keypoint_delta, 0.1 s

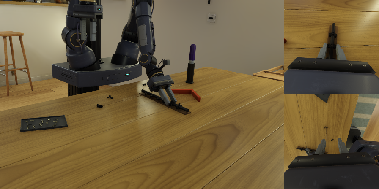R -203 117 1076, 0 100 0, -83 0 56, 38. L 140 374 1112, 46 65 -60, -79 -1 -62, 29. Base. Camera 397, 1 30 95, 100 -5 0

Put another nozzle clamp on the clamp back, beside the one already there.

R500501499505501498497501504 L500501500489500492511500509 B500500500
